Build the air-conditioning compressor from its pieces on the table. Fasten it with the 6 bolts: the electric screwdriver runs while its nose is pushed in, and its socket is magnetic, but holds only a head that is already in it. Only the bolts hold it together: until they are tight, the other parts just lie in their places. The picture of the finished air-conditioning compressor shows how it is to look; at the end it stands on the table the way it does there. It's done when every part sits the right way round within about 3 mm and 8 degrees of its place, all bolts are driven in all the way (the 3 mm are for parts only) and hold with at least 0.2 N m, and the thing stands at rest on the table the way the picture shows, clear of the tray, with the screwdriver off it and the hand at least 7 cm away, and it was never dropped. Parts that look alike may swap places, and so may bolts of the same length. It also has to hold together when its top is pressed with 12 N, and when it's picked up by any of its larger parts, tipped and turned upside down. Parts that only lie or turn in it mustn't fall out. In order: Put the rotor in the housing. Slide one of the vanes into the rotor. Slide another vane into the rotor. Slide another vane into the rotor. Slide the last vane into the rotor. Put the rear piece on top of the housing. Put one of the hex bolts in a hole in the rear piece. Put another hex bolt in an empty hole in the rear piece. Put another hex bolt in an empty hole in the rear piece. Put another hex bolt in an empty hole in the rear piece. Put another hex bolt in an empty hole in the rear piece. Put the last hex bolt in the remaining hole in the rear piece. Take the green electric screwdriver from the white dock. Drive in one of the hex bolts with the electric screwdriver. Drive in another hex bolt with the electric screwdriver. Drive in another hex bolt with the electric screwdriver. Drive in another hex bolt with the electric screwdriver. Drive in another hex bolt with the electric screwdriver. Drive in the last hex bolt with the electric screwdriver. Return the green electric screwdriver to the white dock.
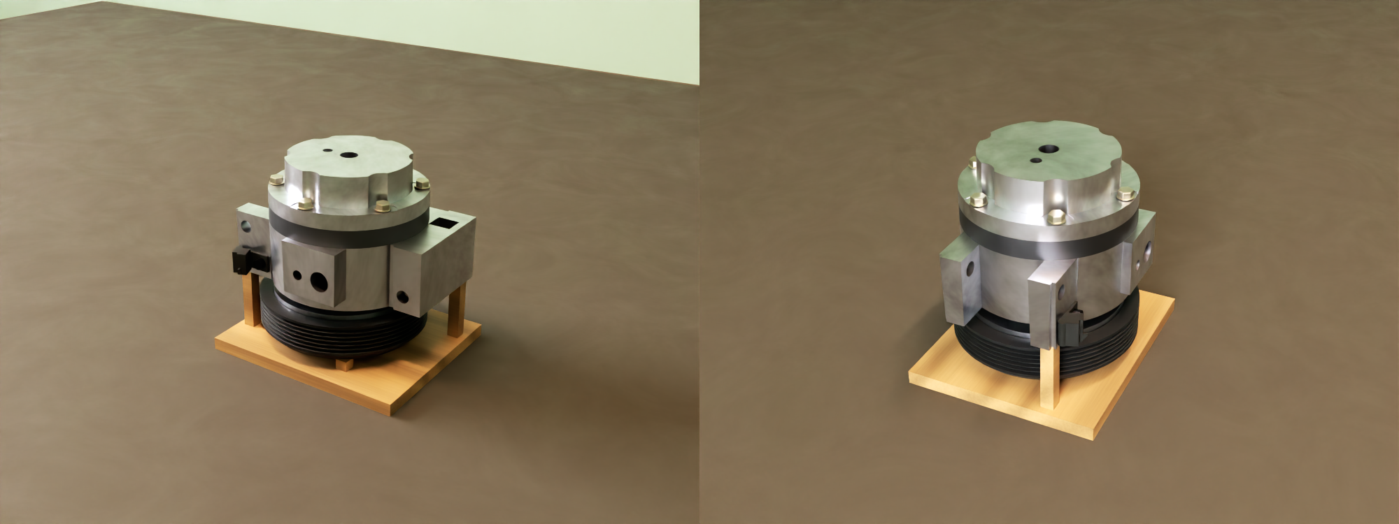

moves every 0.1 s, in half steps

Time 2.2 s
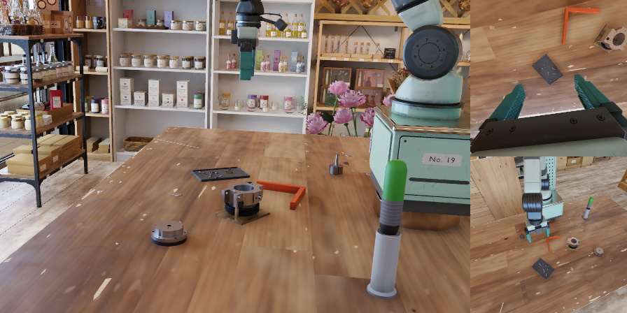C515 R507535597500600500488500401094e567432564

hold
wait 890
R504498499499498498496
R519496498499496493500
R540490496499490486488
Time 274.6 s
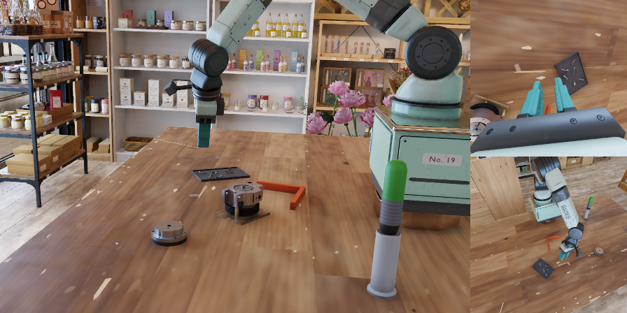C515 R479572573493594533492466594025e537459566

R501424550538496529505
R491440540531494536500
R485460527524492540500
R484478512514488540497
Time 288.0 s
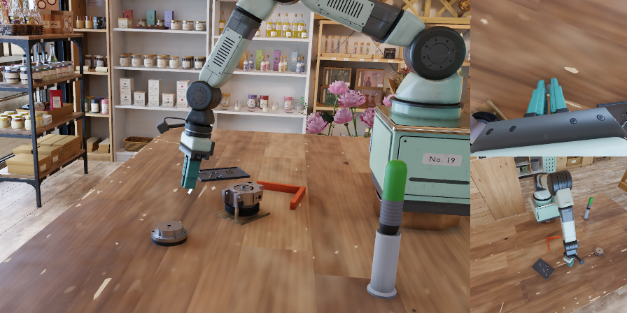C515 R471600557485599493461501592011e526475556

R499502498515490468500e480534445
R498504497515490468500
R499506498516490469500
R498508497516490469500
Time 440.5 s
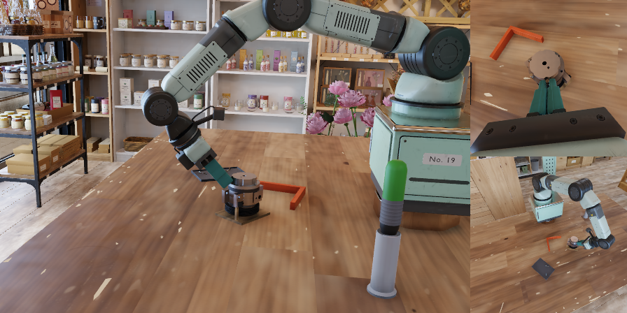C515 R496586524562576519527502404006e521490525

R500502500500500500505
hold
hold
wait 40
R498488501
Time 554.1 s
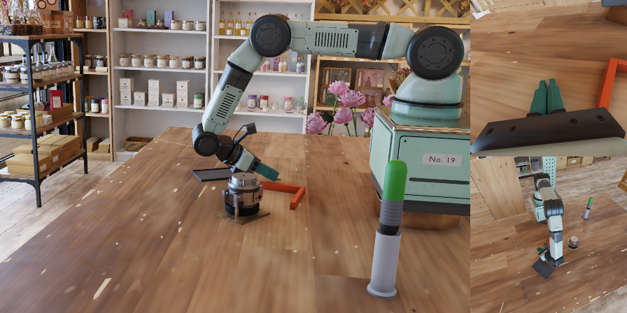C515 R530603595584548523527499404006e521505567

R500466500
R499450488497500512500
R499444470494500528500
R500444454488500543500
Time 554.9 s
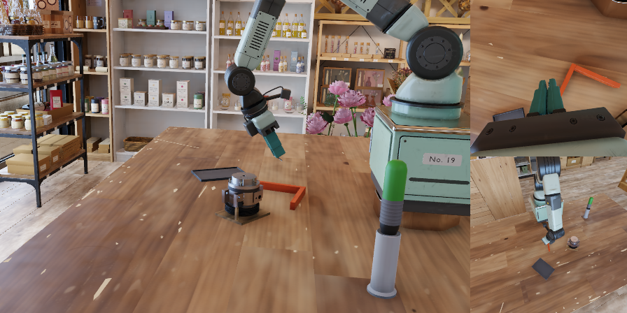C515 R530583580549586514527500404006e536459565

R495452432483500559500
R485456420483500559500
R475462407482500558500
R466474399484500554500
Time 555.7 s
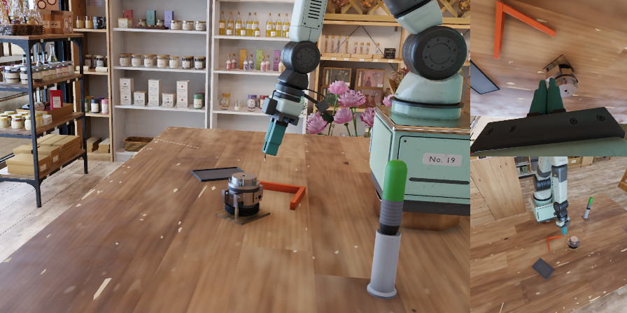C515 R519573538471595492528501404006e555437547

R469526428494500528500
R479532453496500518500
R492532481
R498522494
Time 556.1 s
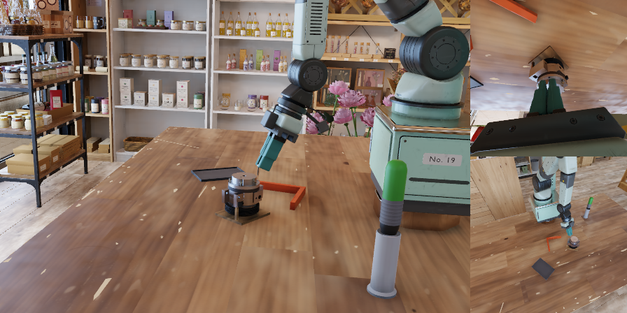C515 R515579530461592491528502404006e547444536

R500510500
hold
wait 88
R500502500
R499506498
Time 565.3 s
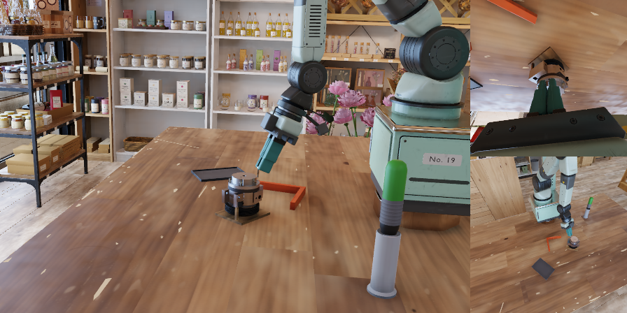C515 R515580530461592491528502404006e545445536

R497510500499498498500
R500510500
hold
R500504500
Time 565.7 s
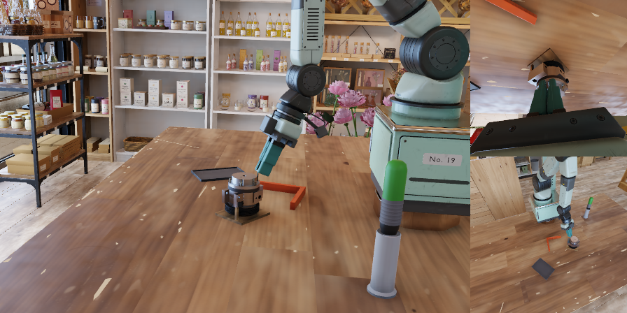C515 R515582530462592490529501404006e544446537

R500504500
hold
R502504499
R502506499
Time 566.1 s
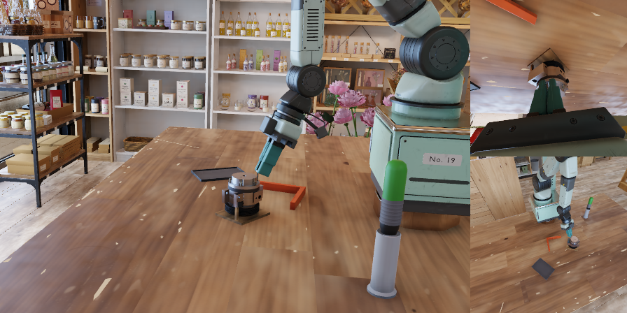C515 R515582530461592490529501404006e543447537

R502508499
R500500500500500500500
hold
hold
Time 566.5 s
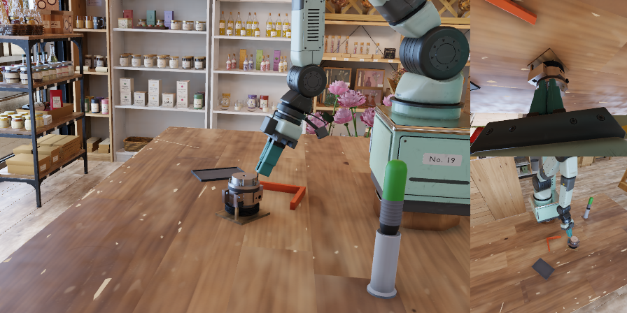C515 R515582530461592490529501404006e543447537

hold
hold
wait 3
R500498500
R503496500
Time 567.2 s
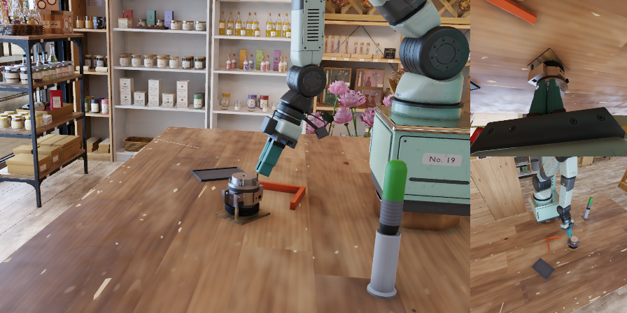C515 R515582530461592490529501404006e543447537

hold
R500500500
R498504501
R500504500
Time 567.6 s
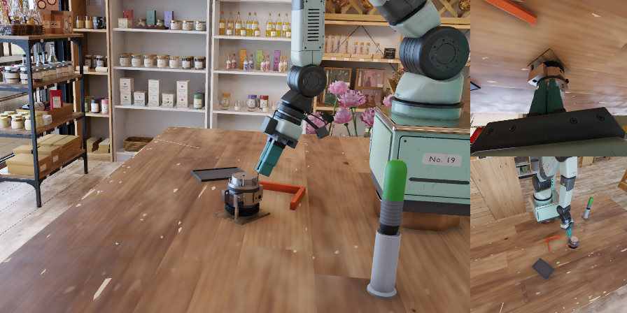C515 R515582530461592490529501404006e544447537

R500504500
hold
R500504500
R499506498502500499500
R499508498
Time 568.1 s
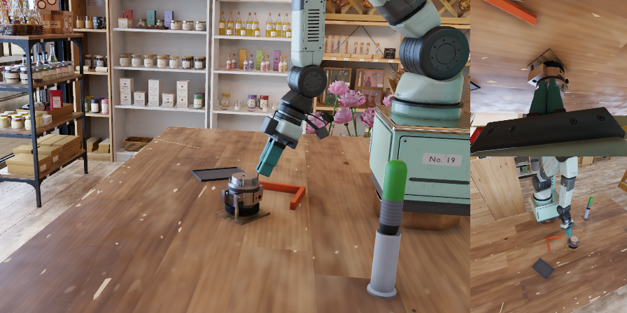C515 R515582530461592490529502404006e543447536

R500500500500500500500
hold
hold
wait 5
R500498500
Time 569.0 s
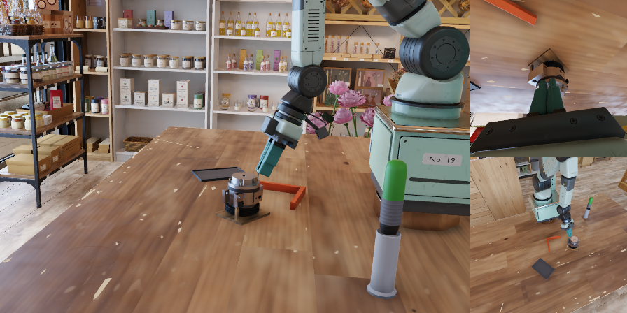C515 R515582530461591490529502404006e543447536

R498496501
hold
R500502500
hold
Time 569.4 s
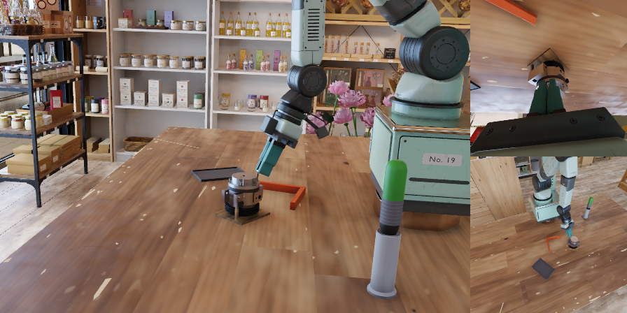C515 R515582530461591490529502404006e544447536

R502504499
R501504502
R501504502
R501506502500500497500
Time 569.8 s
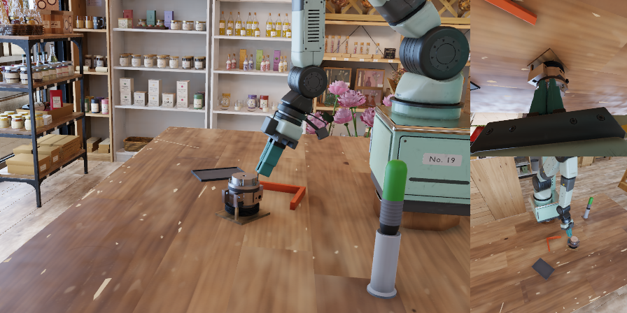C515 R515582530460591490529502404006e543447536

hold
R500500500500500500500
hold
hold
hold
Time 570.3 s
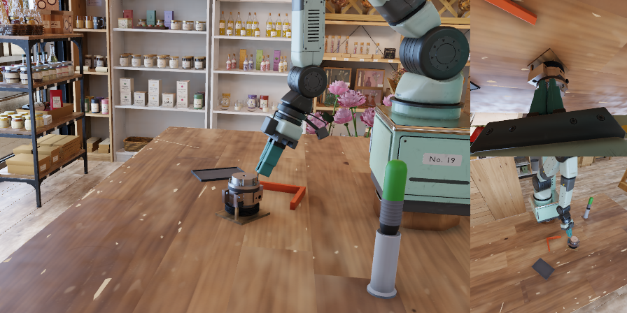C515 R515582530461591490529502404006e543447536

hold
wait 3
R501498502500500497500
R501492502
R500490500
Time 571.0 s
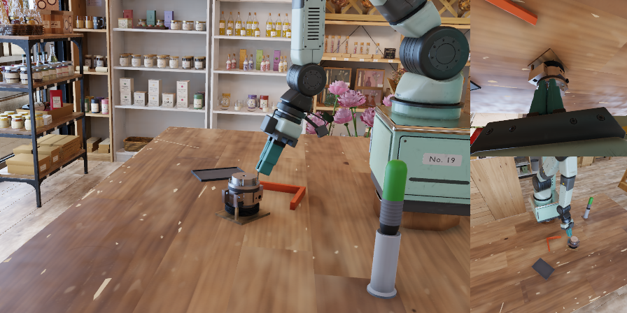C515 R515581530462592490529501404006e544446537

hold
hold
R500500500
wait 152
R499500498498500501500
R499502498497500500500
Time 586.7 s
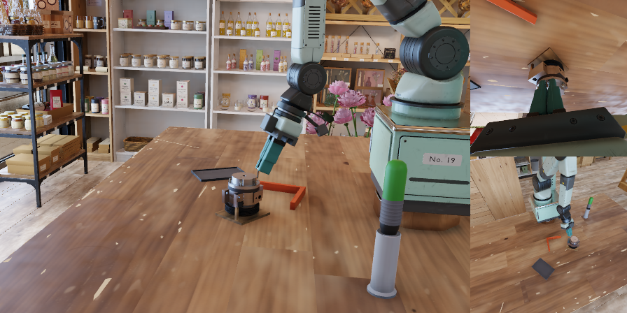C515 R515581530461592489529501404006e545445537

R499502498497500500500
R499502498497500500500
R500502500496500498500
R500502500496500498500
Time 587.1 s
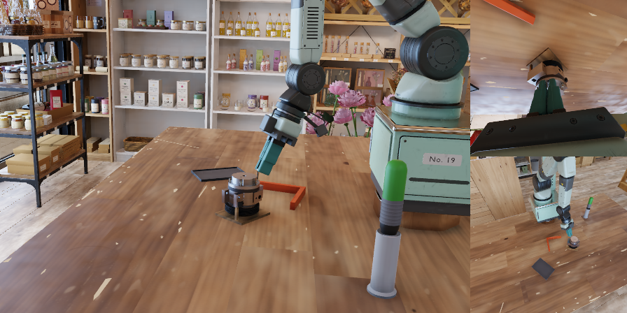C515 R515581530462592487529498404006e544446539

R502502499497500500500
R502502499497500500500
R500504500
hold
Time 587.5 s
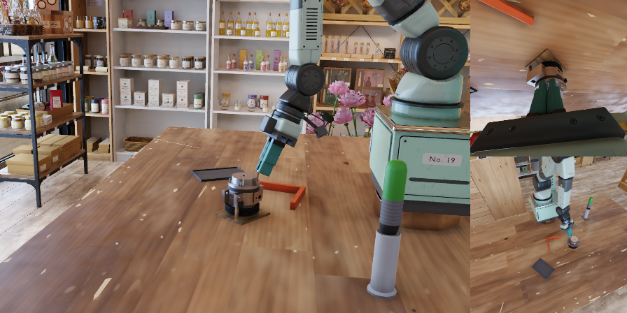C515 R515582529463592485529496404006e543447541

R500502500
R500502500
R500504500
R500504500
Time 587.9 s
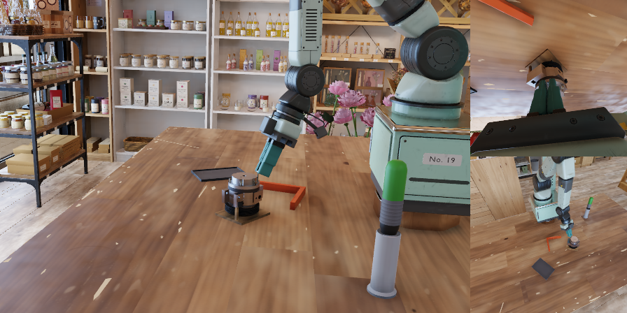C515 R515582529463592485529497404006e543447541

R499504498
R499506498
R502506499
R502508499
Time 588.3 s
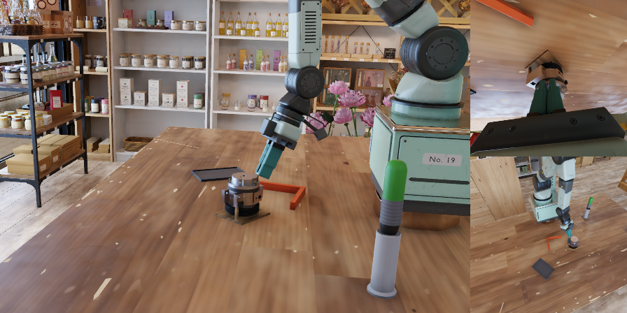C515 R515584529462592485529497404006e542448541

R500510500
R500512500
R500512500
R500510500
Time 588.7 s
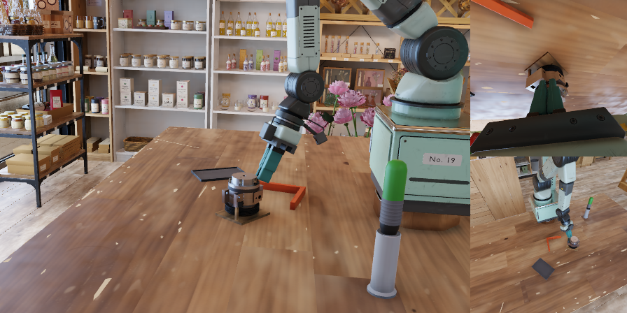C515 R515586529462592485529497404006e540450541

hold
hold
hold
hold
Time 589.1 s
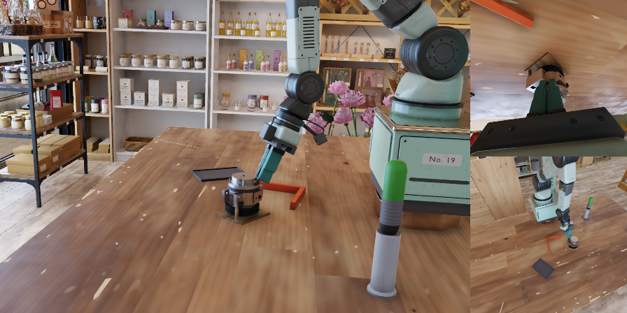C515 R515586529462591485529497404006e540451541

hold
hold
R500502500500500500515
R500502500500500500505
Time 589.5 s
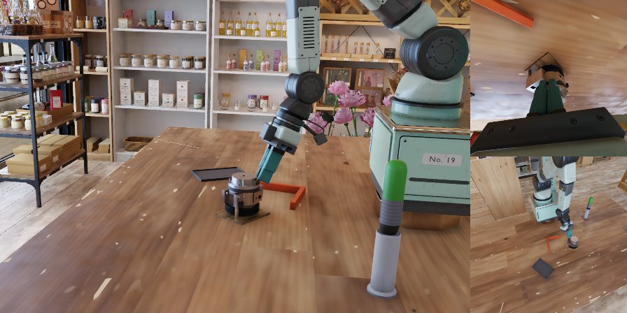C515 R515586529462591485529497404006e540451541

hold
hold
hold
hold
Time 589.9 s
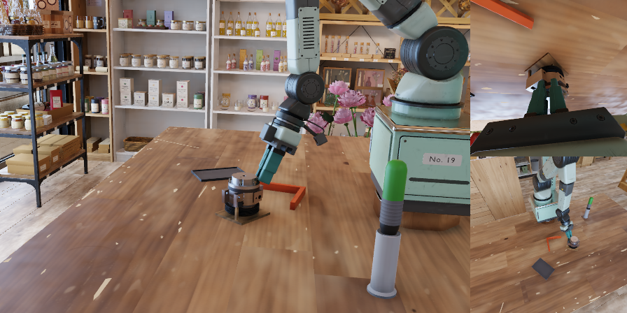C515 R515586529462591485529497404011e539451541

hold
hold
hold
hold
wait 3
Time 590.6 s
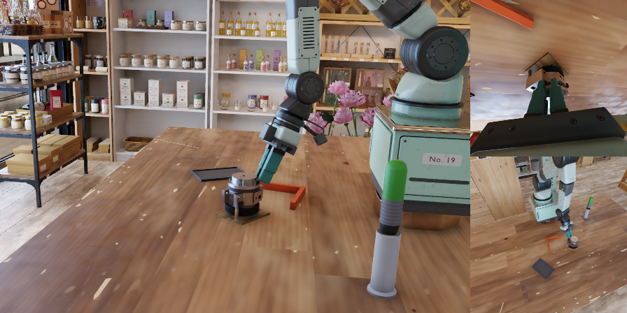C515 R515586529462591485529497404011e539451541

hold
hold
hold
hold
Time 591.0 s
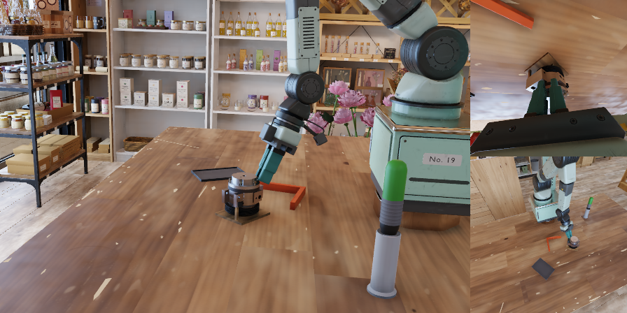C515 R515586529462591485529497404011e539451541

hold
hold
hold
hold
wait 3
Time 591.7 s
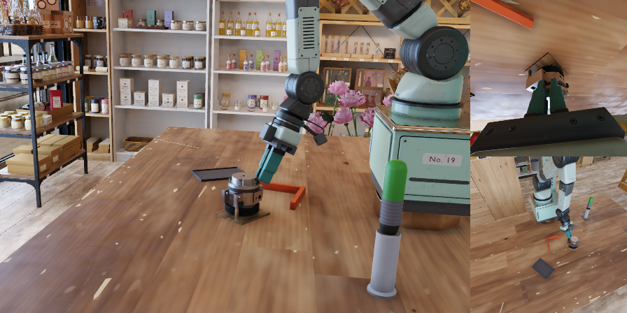C515 R515586529462591485529497404011e539451541

hold
hold
hold
hold
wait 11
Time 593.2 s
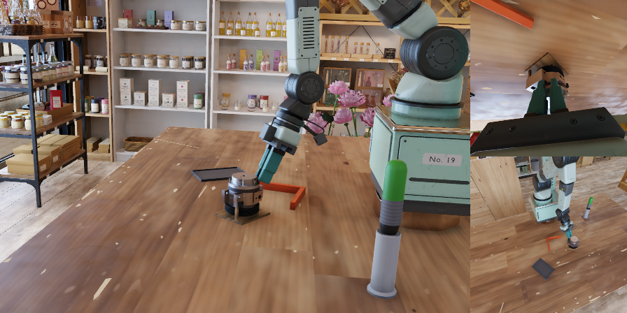C515 R515586529462591485529497404011e539451541

hold
hold
hold
hold
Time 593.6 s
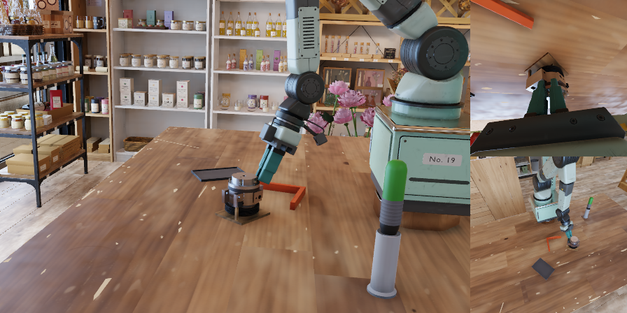C515 R515586529462591485529497404011e539451541

hold
hold
hold
hold
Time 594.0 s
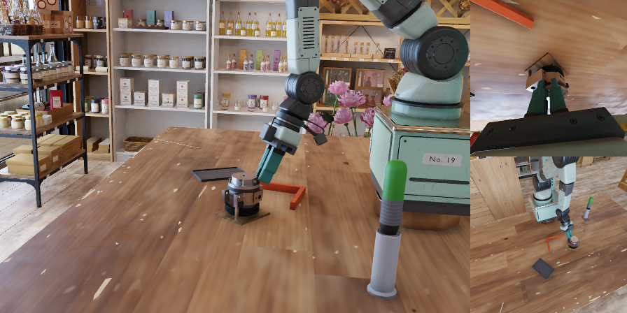C515 R515586529462591485529497404011e539451541

hold
hold
hold
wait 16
R503490500
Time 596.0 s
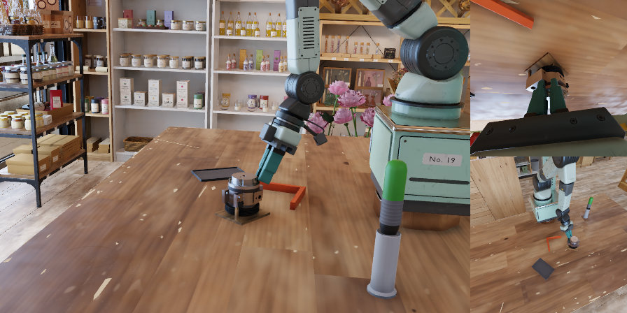C515 R515586529462591485529497404011e539451541

R506472501500500500510
R506454488500500497500
R501442469502500493525
R491436446506500488500
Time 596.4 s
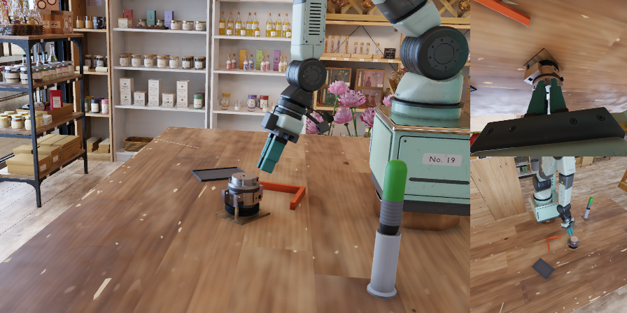C515 R516578526464592486529497404011e548443539

R483432427509500485540
R483434414508500484500
R485436407508500484540
R493442407506500485527
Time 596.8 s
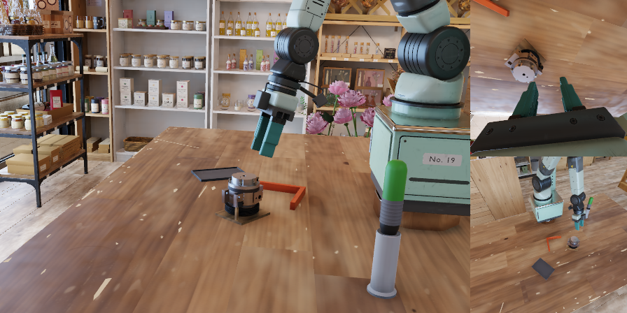C515 R513564509475596492528499404050e562434526

R501450405506500485519
R513458403506500485500
R523462400506500488500
R533468400503500490500
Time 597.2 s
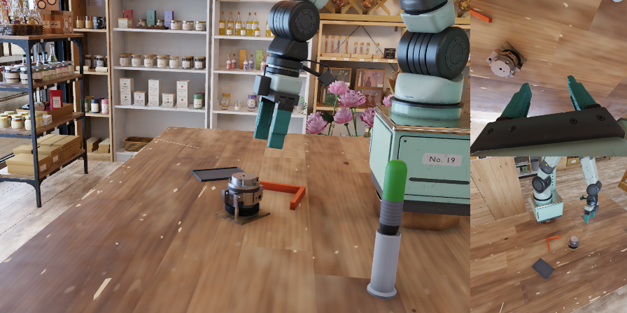C515 R515554489485599496528500404069e570432515

R545470399503498490500
R552476398503498490500
R557484401502500493504
R566488410502500493500
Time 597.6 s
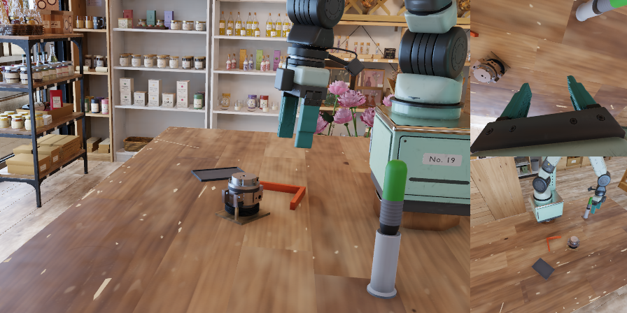C515 R526549467491600498529501404069e575433507

R574486416501500492500
R584486426501500492497
R593488440502500493500
R598488451501500494500
